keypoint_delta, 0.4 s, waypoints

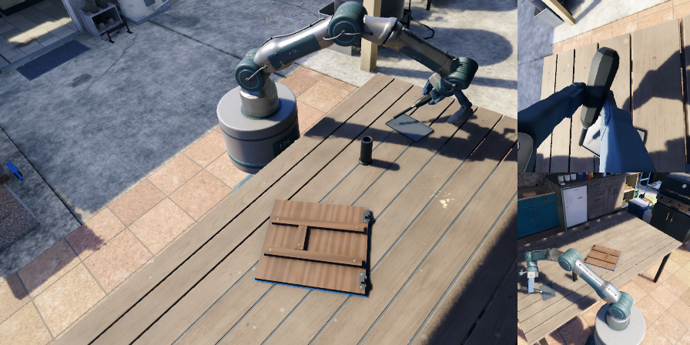R 509 931 1162, -3 82 57, 39 54 -75, 29. Base. Camera 1770, -11 72 69, 99 15 0

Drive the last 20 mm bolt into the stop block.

R424446515604540413578495448
